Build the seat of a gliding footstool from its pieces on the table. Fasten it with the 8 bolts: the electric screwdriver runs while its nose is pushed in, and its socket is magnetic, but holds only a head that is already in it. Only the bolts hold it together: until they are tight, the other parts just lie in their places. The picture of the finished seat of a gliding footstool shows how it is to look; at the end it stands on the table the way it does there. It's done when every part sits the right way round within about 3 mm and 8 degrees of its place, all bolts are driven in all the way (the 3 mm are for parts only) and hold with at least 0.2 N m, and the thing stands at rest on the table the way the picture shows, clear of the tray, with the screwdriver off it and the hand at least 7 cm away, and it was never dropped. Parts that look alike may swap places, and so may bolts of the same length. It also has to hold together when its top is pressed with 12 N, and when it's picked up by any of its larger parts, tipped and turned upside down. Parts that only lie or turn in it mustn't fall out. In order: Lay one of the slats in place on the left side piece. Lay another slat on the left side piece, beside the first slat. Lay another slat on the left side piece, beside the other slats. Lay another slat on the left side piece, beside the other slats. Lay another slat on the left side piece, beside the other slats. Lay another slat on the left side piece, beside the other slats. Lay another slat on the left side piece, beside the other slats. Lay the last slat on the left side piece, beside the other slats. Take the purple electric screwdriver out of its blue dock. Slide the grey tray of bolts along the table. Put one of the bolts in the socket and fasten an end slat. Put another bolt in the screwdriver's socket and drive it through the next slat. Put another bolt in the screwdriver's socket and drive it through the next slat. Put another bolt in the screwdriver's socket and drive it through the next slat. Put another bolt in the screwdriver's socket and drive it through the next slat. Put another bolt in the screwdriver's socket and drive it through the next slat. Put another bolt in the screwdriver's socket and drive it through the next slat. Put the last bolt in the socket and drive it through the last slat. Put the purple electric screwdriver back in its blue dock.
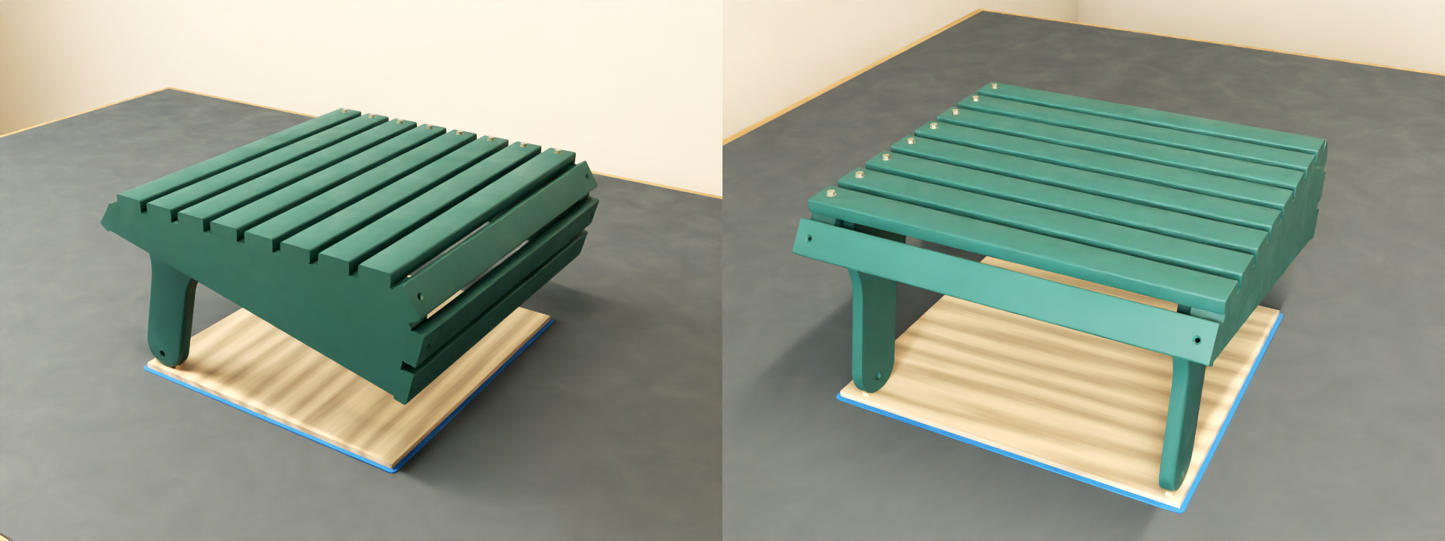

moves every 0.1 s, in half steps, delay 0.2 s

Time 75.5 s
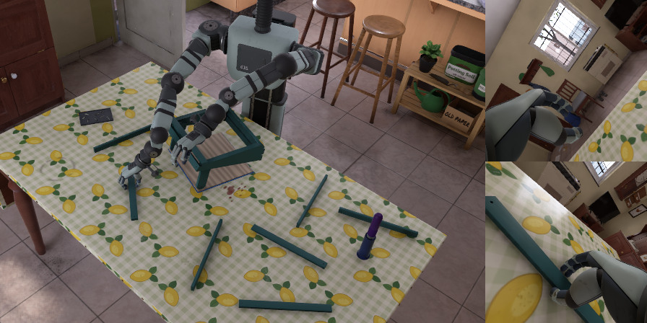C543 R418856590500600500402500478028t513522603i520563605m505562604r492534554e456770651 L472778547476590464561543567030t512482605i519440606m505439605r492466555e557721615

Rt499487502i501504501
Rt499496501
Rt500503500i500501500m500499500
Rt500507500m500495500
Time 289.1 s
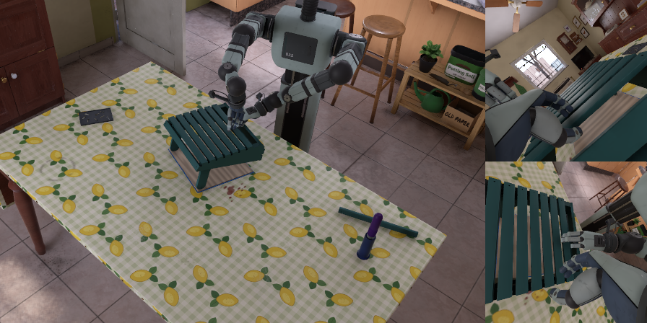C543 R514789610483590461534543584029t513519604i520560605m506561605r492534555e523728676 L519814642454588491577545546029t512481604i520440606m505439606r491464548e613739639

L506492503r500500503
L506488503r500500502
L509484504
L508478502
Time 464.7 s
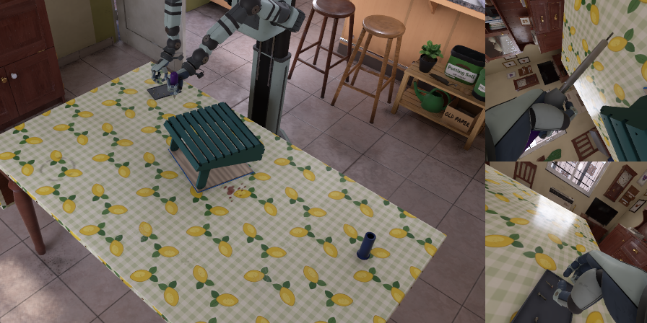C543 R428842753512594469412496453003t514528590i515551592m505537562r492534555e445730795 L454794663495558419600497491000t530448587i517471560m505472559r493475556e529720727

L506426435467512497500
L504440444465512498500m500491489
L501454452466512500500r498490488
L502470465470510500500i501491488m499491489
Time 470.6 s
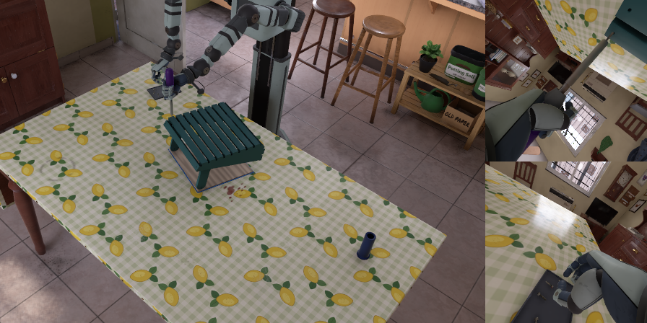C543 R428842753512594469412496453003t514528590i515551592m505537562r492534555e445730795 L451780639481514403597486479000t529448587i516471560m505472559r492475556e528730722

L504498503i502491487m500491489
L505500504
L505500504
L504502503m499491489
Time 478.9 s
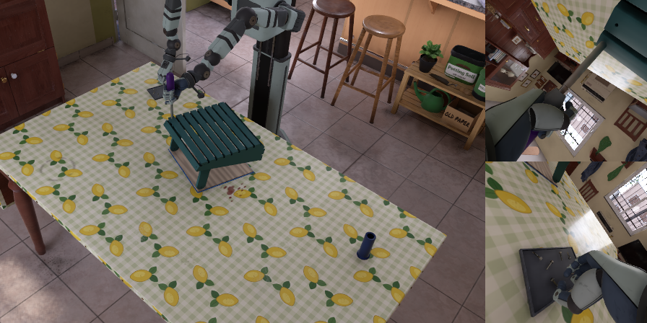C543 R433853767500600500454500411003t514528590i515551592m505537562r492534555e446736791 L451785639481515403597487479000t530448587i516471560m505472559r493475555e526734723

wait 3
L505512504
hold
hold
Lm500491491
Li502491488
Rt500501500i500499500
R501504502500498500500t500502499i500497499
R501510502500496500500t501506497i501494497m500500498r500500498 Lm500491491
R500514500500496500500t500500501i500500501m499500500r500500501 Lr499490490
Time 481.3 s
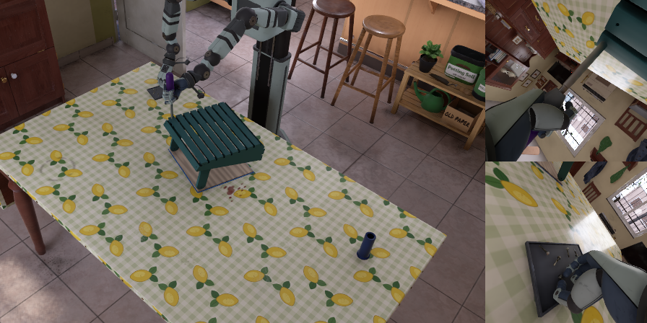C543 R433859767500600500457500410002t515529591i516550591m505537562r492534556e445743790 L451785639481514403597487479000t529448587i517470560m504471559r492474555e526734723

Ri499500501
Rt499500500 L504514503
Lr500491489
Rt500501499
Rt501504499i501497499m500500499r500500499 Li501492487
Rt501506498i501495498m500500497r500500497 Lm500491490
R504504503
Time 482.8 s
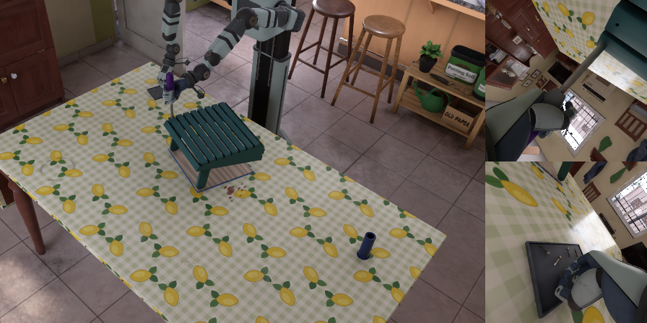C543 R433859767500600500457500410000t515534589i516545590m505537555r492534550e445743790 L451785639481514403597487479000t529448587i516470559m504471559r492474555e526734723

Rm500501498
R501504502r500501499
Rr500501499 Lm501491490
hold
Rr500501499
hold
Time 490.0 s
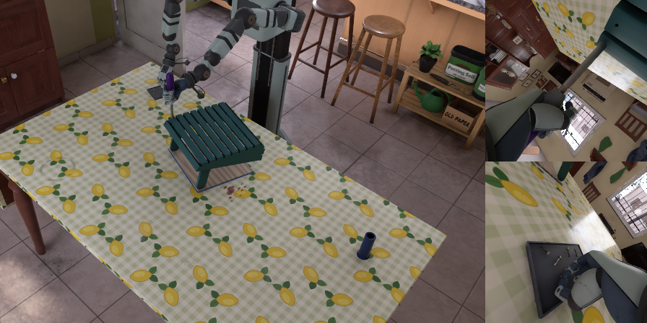C543 R433859767500600500457500410000t515534589i516545590m505538553r492536547e445743790 L451785639480515403597487478000t530448587i517471559m504471559r492474554e524735725

Lr500490489
hold
Lm501491490
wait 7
Lm500491491
hold
hold
hold
hold
hold
hold
Lr499490490
hold
hold
hold
hold
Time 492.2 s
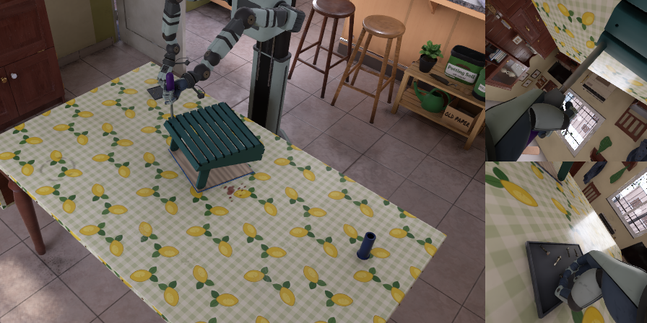C543 R433859767500600500457500410000t515534589i516545590m505538553r492536547e445743790 L451785639480514403597487479000t530448587i516470559m505471559r492474555e524735725

hold
hold
hold
Lr499491489
Lm500491490
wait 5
Le487516509
hold
hold
hold
hold
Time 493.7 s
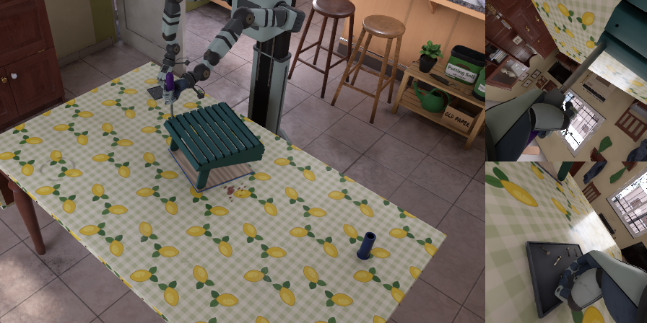C543 R433859767501600500457500410000t515534589i516545590m505538553r492536547e445743790 L451785639480514403597487479000t530448587i516470559m505471559r492474555e523735726

Lr500490489
hold
hold
hold
hold
hold
hold
hold
hold
Li502492488
hold
hold
Lr499491489
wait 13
Li501491488
hold
hold
hold
hold
Lr500491488
hold
hold
hold
hold
Lr500490489
hold
hold
hold
hold
hold
hold
Lr499490489
hold
Li502492488
hold
hold
hold
hold
hold
Lm500491491
hold
hold
hold
hold
Li501492488
hold
hold
hold
hold
hold
hold
hold
hold
hold
hold
hold
Lm501491490
hold
hold
Lr499490490
hold
hold
hold
hold
hold
Lm500491490
Li501492487r499491489
hold
hold
hold
hold
hold
hold
hold
hold
Li502492488
Lm500491491
hold
hold
hold
hold
hold
Lr500490489
hold
hold
hold
L504512503
L504508503
L504506503m500491490
L504506503
L504506503
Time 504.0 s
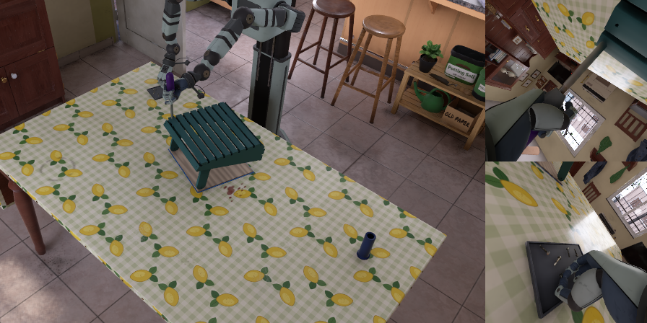C543 R433859767500600500457500410000t515534589i516545590m505538553r492536547e445743790 L451785639480515403597487479000t530448587i517470559m505471559r493474555e523735726

L505506504
Lr499491489
hold
Li501492488
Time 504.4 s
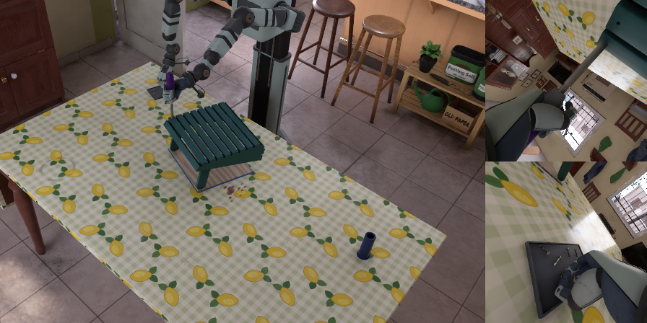C543 R433859767500600500457500410000t515534589i516545590m505538553r492536547e445743790 L451785639481515403597487479000t530448587i517470559m505471559r493474555e523735726

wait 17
Lr500491488
hold
hold
hold
hold
hold
hold
hold
Lr499490489
hold
hold
hold
hold
hold
hold
hold
hold
L504506503
L504504503
hold
L504504503
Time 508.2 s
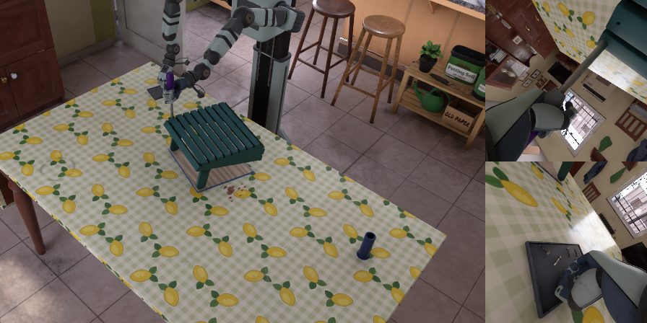C543 R433859767500600500457500410000t515534589i516545590m505538553r492536547e445743790 L451784639481514403597487479000t530448587i516470559m505471559r492474555e523734727

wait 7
L504506503r499490490
L504510503
L504514503
L504514503
L504514503
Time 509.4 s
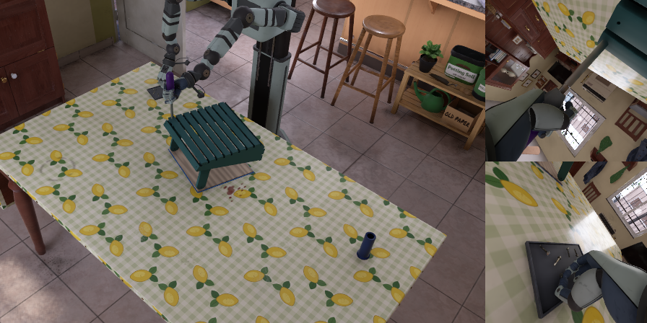C543 R433859767500600500457500410000t515534589i516545590m505538553r492536547e445743790 L451785639481514403597487479000t530448587i516470559m505471559r492474555e523734727

L504514503
L504516503m501490491
hold
L505512504r499491489
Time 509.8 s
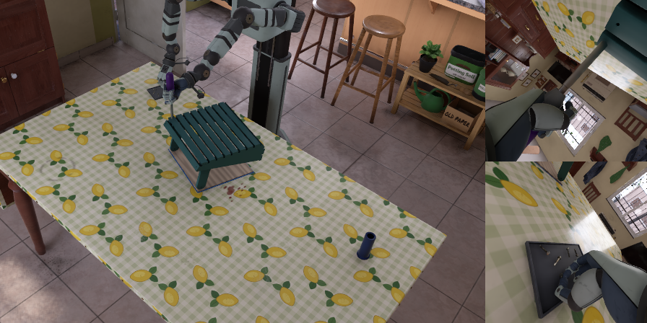C543 R433859767500600500457500410000t515534589i516545590m505538553r492536547e445743790 L451785639481514403597487479000t529448587i516470559m505471558r492474555e523735726

Lm500491491
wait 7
Le485516510
Lr500490489
hold
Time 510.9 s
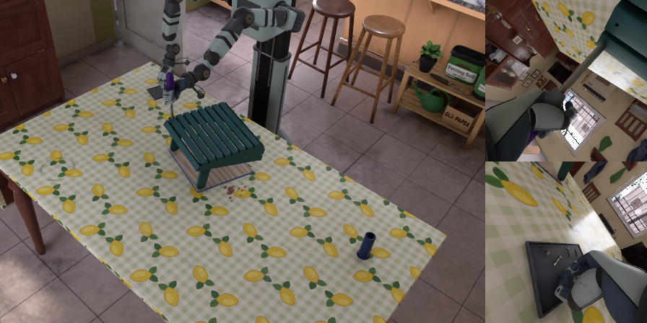C543 R433859767500600500457500410000t515534589i516545590m505538553r492536547e445743790 L451785639481514403597487479000t529448587i516470559m505471558r492474555e523735726

hold
hold
hold
hold
hold
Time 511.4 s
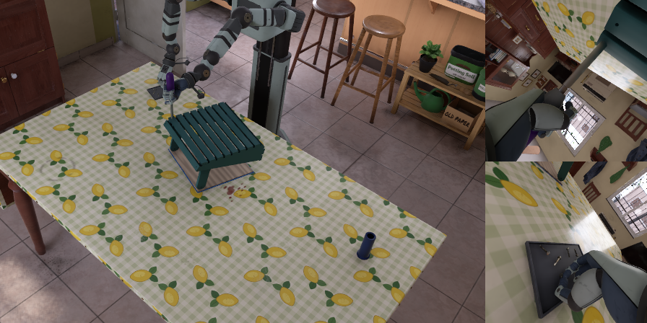C543 R433859767500600500457500410000t515534589i516545590m505538553r492536547e445743790 L451785639481514403597488479000t529448587i516470559m505471558r493474555e521736728

Ri500498500
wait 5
Lm499490492
hold
hold
Lm500491491
hold
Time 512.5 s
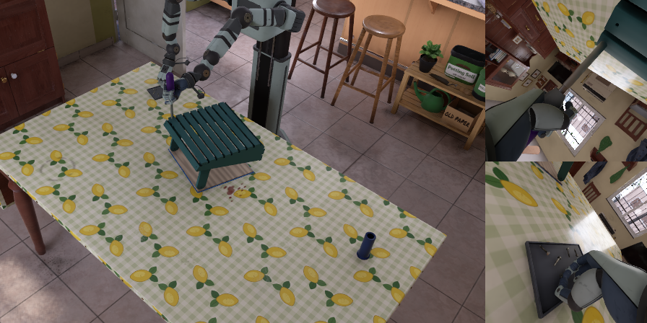C543 R433859767500600500457500410000t515534589i516545590m505538553r492536547e445743790 L451785639481514403597488479000t529448587i516470559m504471559r493474555e521736728

Rt500504499
Lm501491491
Ri500497499
hold
hold
Lr499491489
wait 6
Lm500491490
R501502502 L505510504
R501500502 L503506505
R501498502 L503500505e505498493
R503496501 L503496505
R503490501 L505492504e509492491
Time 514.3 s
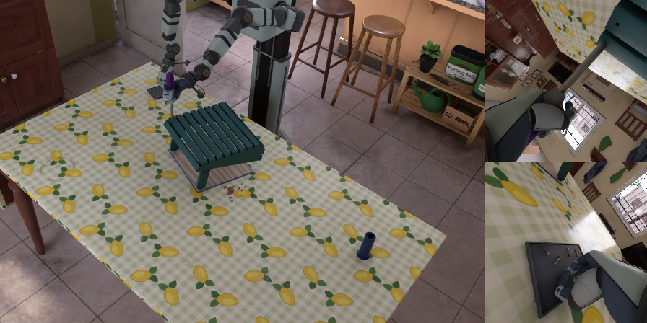C543 R433859767501600500457500410000t515534589i516545590m505538553r492536547e445743790 L451785639481514403597487479000t529448587i516470559m505471558r492474555e521736728

R503486501i501496498 L506488506
R503484501 L507482505e509490491
R504482503 L505478504
R503484505 L505482504
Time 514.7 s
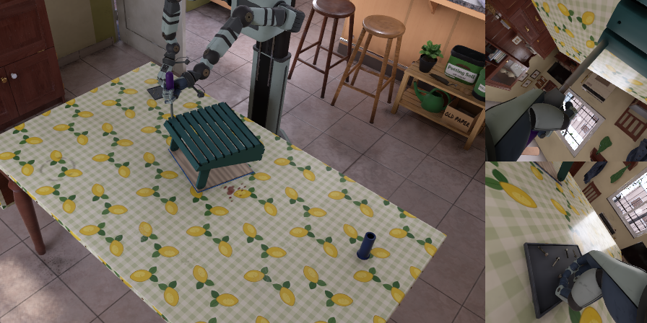C543 R433858767501600500457501410000t515535589i516545591m505538553r492536547e445741790 L451784639481515403597487479000t529448587i517470559m505471558r492474555e522733727

L504492503
hold
hold
hold
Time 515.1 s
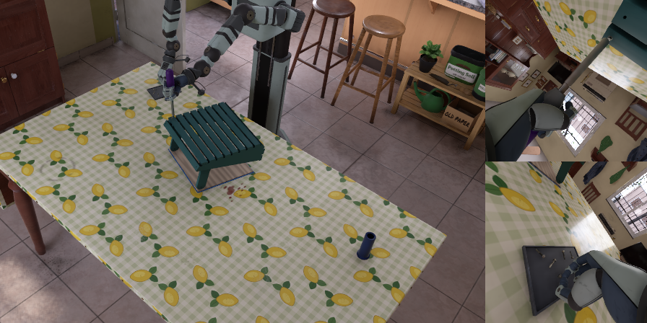C543 R433855767500600500457500410000t515535590i516545591m505538553r492536547e446739791 L451781639481514403597486479000t529448587i517470559m505471558r492474555e523731727

R503498501
L505496504
hold
hold
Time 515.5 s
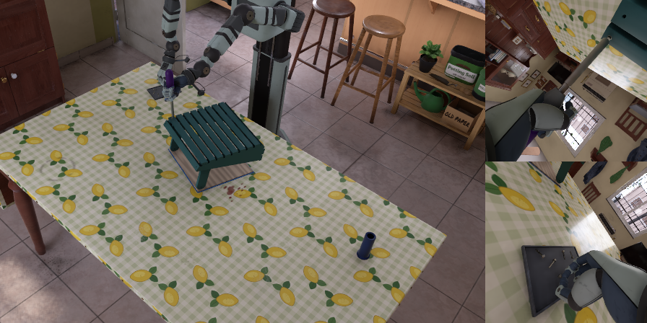C543 R433855767501600500457501410000t515535590i516545591m505538553r492536547e445739791 L451782639481514403597486479000t529448587i517470559m505471558r492474555e523731727

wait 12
Lm499491491
Rt501504498i501495497
Rt501508496i501491495m500500501r500500501 L503486501
Rt502514492i502486491 L503470501m500491491
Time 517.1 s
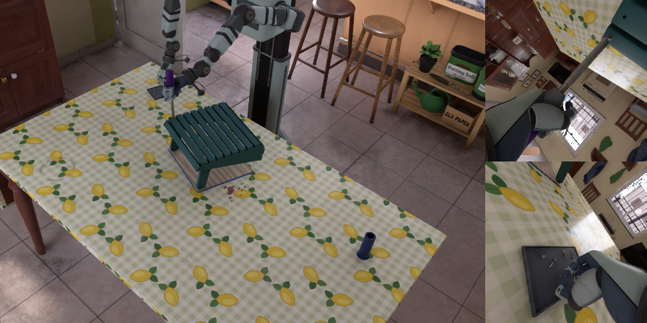C543 R433855767501600500457501410000t515535590i516545591m505538553r492536547e446739791 L451782639481514403597486479000t529448587i517470559m504471558r492474555e523731727

Rt502514491i501486490 L502450504502500504500
Rt503515490i501486490 L501438511503500505500e511468503
Ri502485489m500500499r500500499 L502454524508498514500
L503486539513496525500e516476496
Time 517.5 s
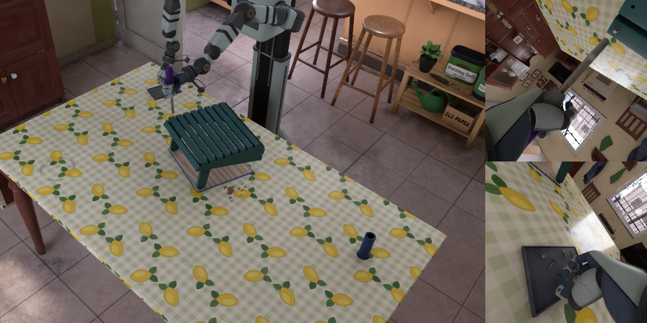C543 R433855767501600500457501410000t514535590i517545591m505538554r492536548e446739791 L451777639480515403597487479000t529448587i516470559m504471559r492474555e524728728

R503488501 L500524559517498532500r500490490
R504470498 L499546571519498531500
R504462495497504495500 L499562578521500527500m501491491e497508495
R502466492492510489500 L497566579524500523500r499491489
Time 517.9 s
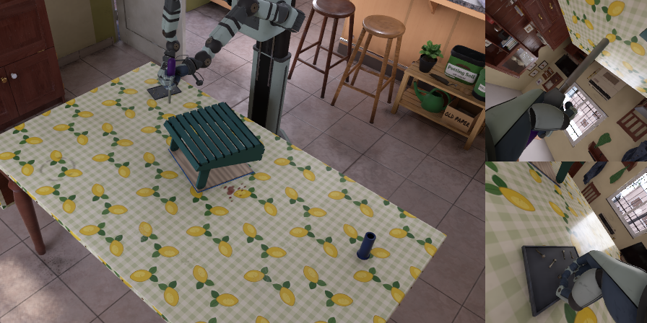C543 R433855767501600500457500410000t514535590i516545592m505538553r492536547e446738791 L450773647479519404598504480000t529448587i516470559m504471559r492474555e527722729

R500472487490516481500 L494568574525500521500
R495474482492518477500 L491572573524500519500
R487478480494518476500 L491576573523500517500
R481488478496516475500 L492576575525500516500
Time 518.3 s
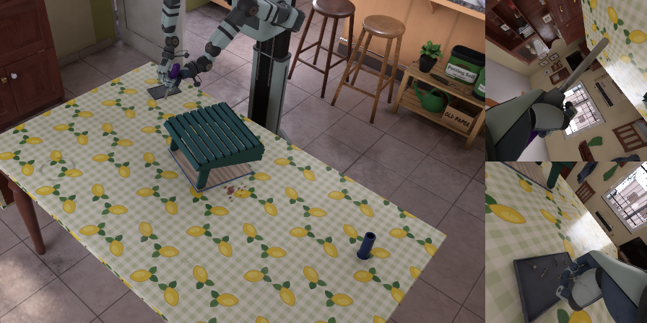C543 R433848765508600496451500413000t514535590i516545592m506538553r492536547e445732794 L449787662475530408595525482000t529448587i517470559m505471559r493474555e526724728

R476498481499516473500 L492576575526500515500
R472506486502516474500 L491576573526500515500
R471510488505516475500 L492578570526500515500
R472514490505516475500 L494578569528500514500m499491490
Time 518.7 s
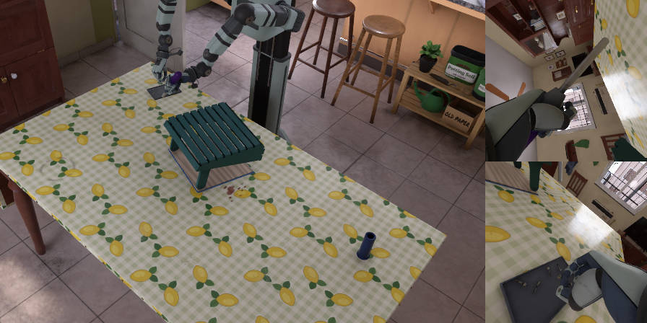C543 R430845760525596491441508419000t514535590i516545592m506538553r492536547e443731798 L447804678471543414591539488000t529448587i517470559m505471559r493474555e524732726

R475514491506516477500 L493576567531500515500e493566490
R480514493508516477500 L493574567533500514500
R486510491508514482500 L493572567534498513500r499491488
R493506492508510485500 L494570569535498515500
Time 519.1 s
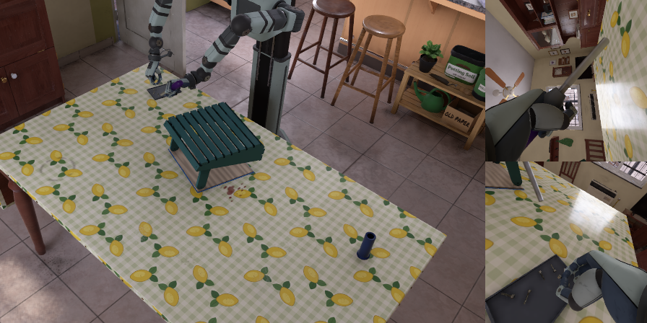C543 R424848758542590490435522427000t514535590i516545592m506538553r492536547e439736800 L444821693466556424587550497000t529448587i517470559m504471559r492474555e522744724

R503500489506506490500 L497566565535498515500
R514496483503504494500 L496558556536498512500
R517496484t505515490 L496548548533498510500
R510496493 L498540538530498509500m501491491
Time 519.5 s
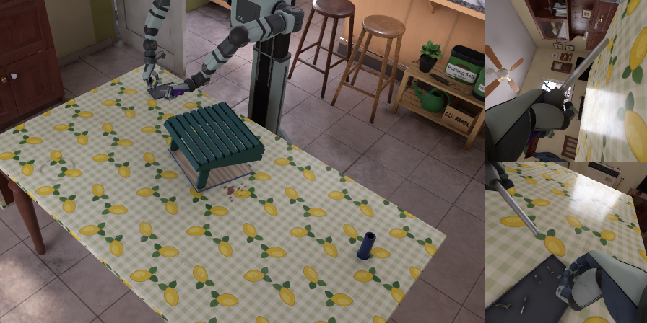C543 R422850756551585491433534434000t514535590i516545592m506538553r492536547e438739800 L442837707460569439581557512000t529448587i516470559m504471558r492474555e520757725

L499534532524498507500
L500528530522498506500
L501524527515498503500
L501520522508500502500
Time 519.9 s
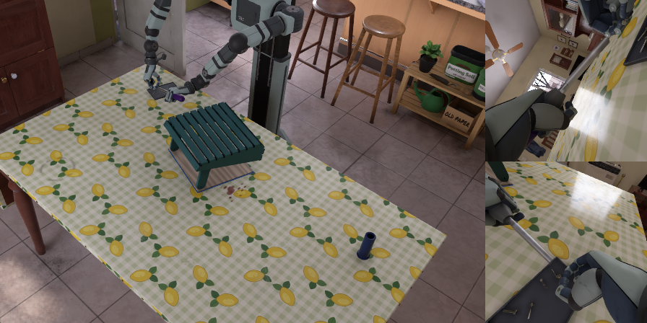C543 R424849754552585491433535435000t515535590i516545592m506538553r492536547e439739799 L441847716456578454577559526000t529448587i516470559m505471558r492474555e521765726

L501512515503500501500
hold
hold
hold
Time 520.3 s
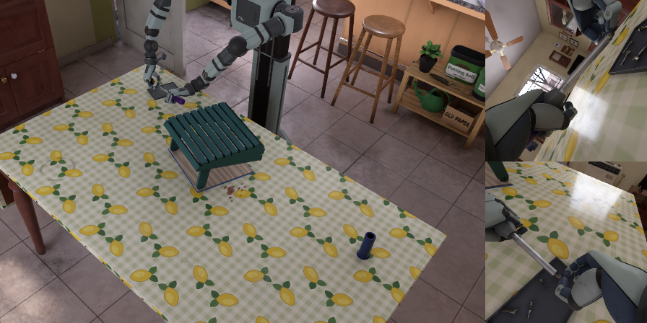C543 R424849754552585491433535435000t515534590i516545592m506538553r492536547e439739799 L440852721455580460575558531000t529448587i516470559m505471558r492474555e520770728

Lm500491491
hold
hold
Ri504485488
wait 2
Lm499491491r500491489
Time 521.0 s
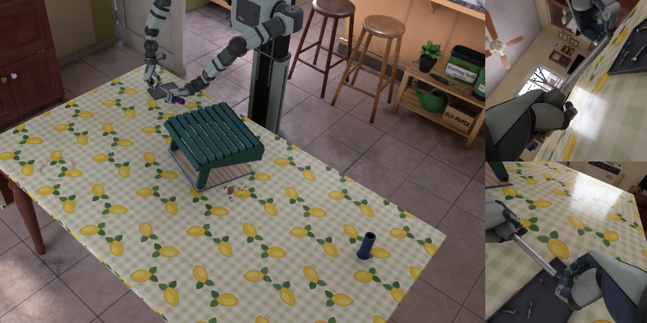C543 R424849754552585491433535435000t515534590i516545592m506538553r492536547e439739799 L440852721455580460575558531000t529448587i516470559m505471559r492474555e520770728

Rt503515491
Li501491488
hold
hold
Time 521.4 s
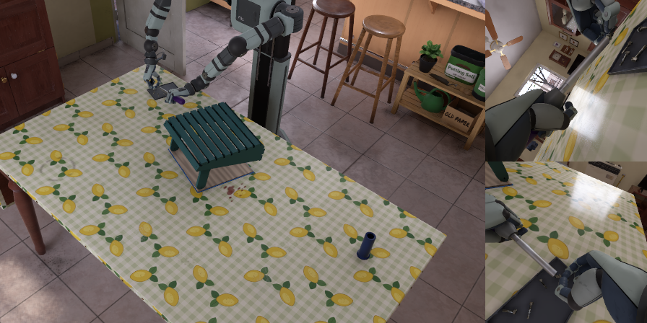C543 R424849754552585491433535435000t515534590i516545592m506538553r492536547e439739799 L440852721455580460575558531000t529448587i516470559m504471559r493474555e520770728

hold
hold
Lm501491491
Lr499491489
hold
hold
hold
Li502491489
hold
hold
Rt502515491 Lm500491490
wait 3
R503498501506500494500
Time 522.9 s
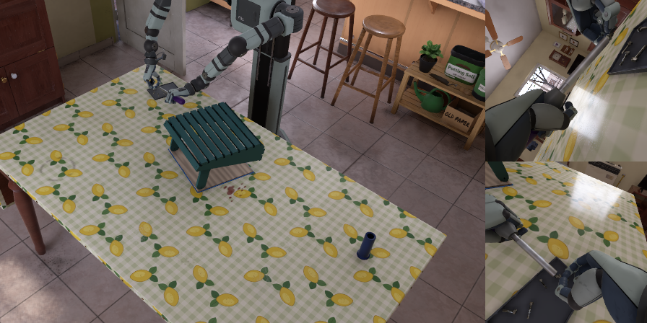C543 R424849754552585491433535435000t515535590i516545592m506538553r492536547e439739799 L440852721455580460575558531000t529448587i517470559m505471558r492474555e520770728

R503500501513498486500i504485487
R503500501516498483500
R501500502516498483500
R501500502517500482500 Lm499491491
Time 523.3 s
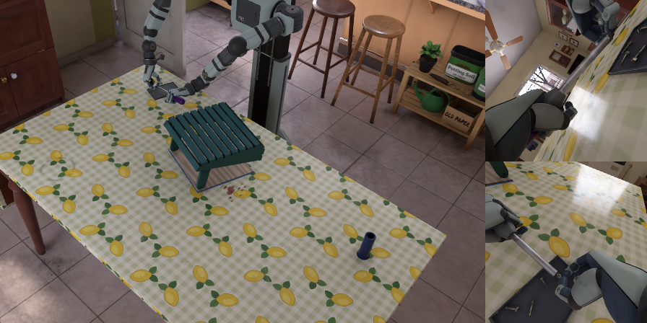C543 R424850754558582497436543436000t515535590i516545592m506538553r492536547e439740799 L440852721455580460575558531000t529448587i517470559m505471558r492474555e520770728

R501500502516500483500
R504498503509500488500 Li501492488
R504498503
hold
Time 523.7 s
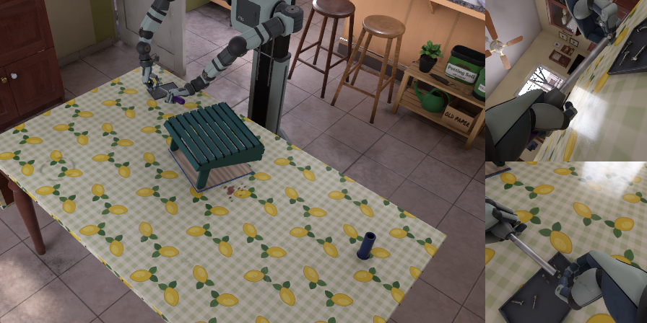C543 R424850755567574506442557442000t515535590i516545592m506538553r492536547e438744799 L440852721455580460575558531000t529448587i517470559m504471559r492474555e520770728

hold
Lm500491490
Rt502514491
hold
hold
Lm501491491
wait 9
Lm500491491
hold
hold
hold
Lm499491490
hold
Li501491489
hold
hold
hold
Lm500491491
hold
hold
Lm501491491
Ri504484486
Lt499498499
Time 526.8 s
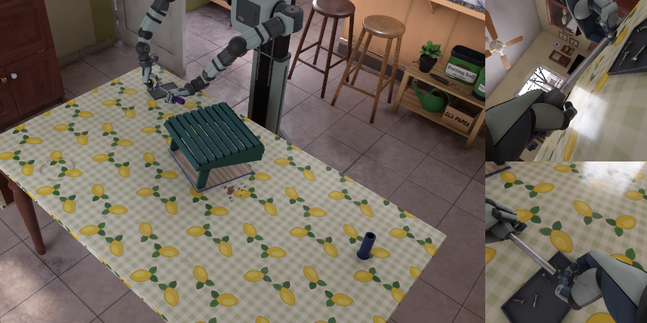C543 R424850755568573506443558442000t515535590i516545592m506538553r492536547e438745799 L440852721455580460575558531000t529448587i516470559m505471559r492474555e520770728

hold
hold
hold
hold
Lm500491490
hold
Rt501514492
hold
hold
hold
hold
Li502492488
hold
hold
Lm499491491
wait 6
Lm500491490
Li501491488
R505498497497500504500
R509496495495500507500 Lm501491491
R509496495495500507500
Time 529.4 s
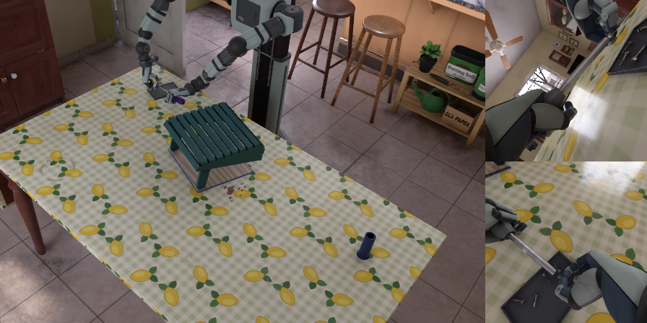C543 R424850755568573506443558442000t515535590i516545592m506538553r492536547e438745799 L440852721455580460575558531000t529448587i517470559m504471558r492474555e520770728

R507496496
hold
R504496500
R504496500
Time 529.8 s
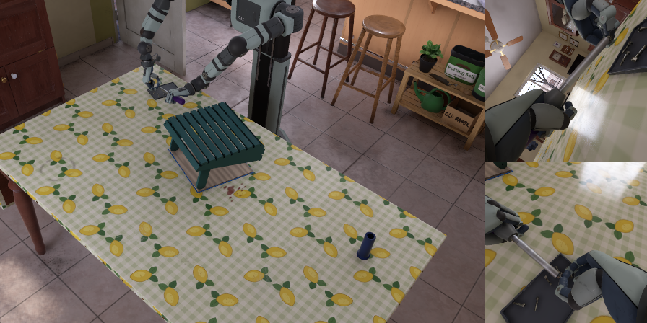C543 R425850754565576504441554440000t515535590i516545592m506538553r492536547e439743798 L441852721455580460575558531000t529448587i516470559m505471559r492474555e520770728

R505498497
R505498497
hold
Lm500491490
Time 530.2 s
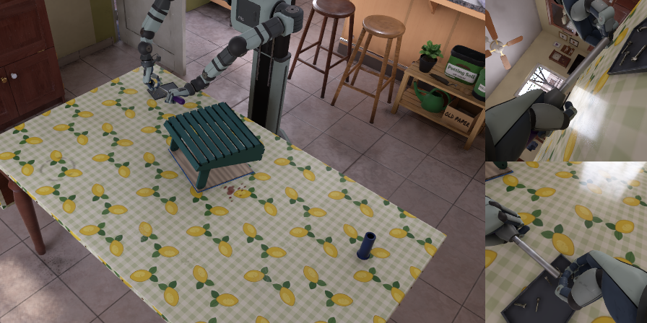C543 R425850753565576504441554440000t515535590i516545592m506538553r492536547e439743798 L440852721455580460575558531000t529448587i516470559m505471559r492474555e520770728

hold
R504496498
hold
Lm499491491
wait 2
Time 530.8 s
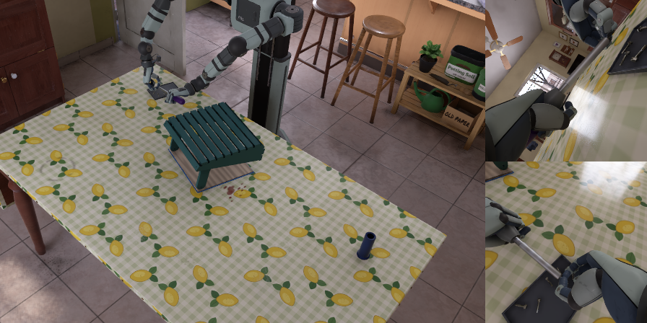C543 R425849753565575504441554440000t515535590i516545592m506538553r492536547e439743798 L440852721455580460575558531000t529448587i516470559m505471558r492474555e520770728

Ri504484485
hold
hold
Lm500491490
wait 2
Lm501491491
R503498501502500499500t500513492 Lr500491489
R503498501504500495500
R502498499507498492500
R502498499508496489500
R503498501509498491500
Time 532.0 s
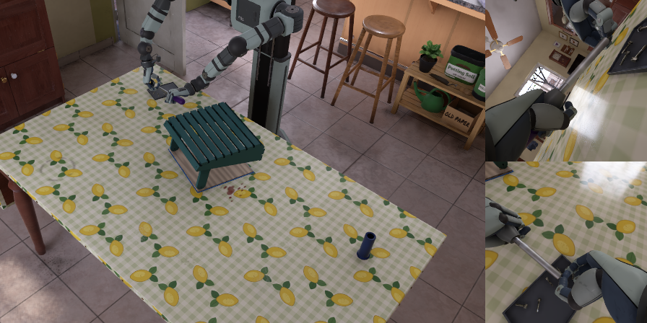C543 R425849753566575505442556441000t515535590i516545592m506538553r492536547e439744797 L440852721455580460575558531000t529448587i517470559m505471559r493474555e520770728

hold
R504498500499500503500 Lr499491489
R504496500491502512500
R505496502485504519500 Lm499491490
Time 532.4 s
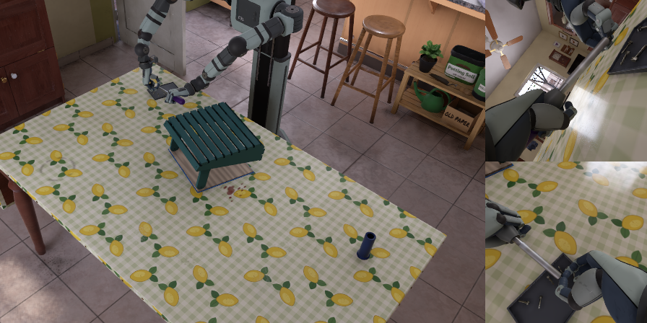C543 R425849753571570510446562443000t515535590i516545591m506538553r492536547e439747797 L440852721455580460575558531000t529448587i517470559m505471559r493474555e520770728

R505496502481506524500
R505496502482506521500
hold
R502498499502500499500
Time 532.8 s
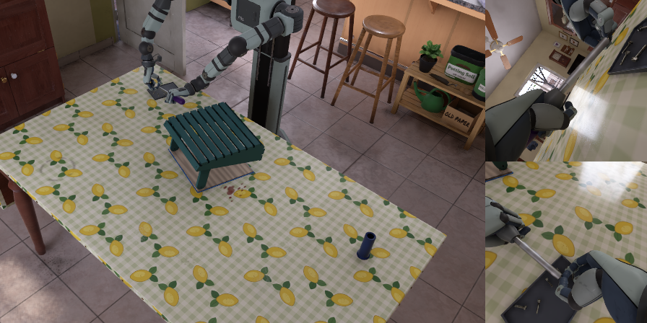C543 R425849753562578501438550440000t515535590i516545591m506538553r492536547e440742797 L440852720455580460575558531000t529448587i516470559m504471558r493474555e520770728

R501498497511496487500
R502500499514496483500
hold
R503498501503498496500 Lm501491491
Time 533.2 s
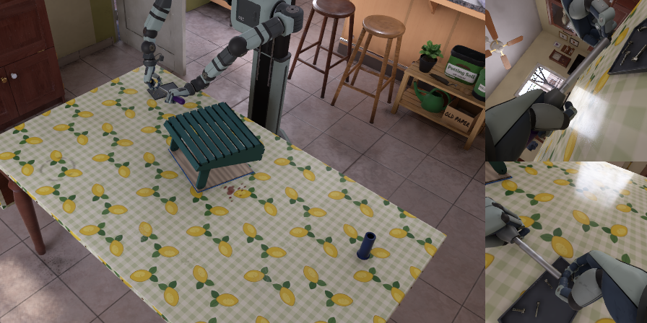C543 R425849753562579500437549439000t515535590i516545592m506538553r492536547e440741797 L440852720455580460575558531000t529448587i516470559m504471558r493474555e520770728

hold
hold
hold
hold
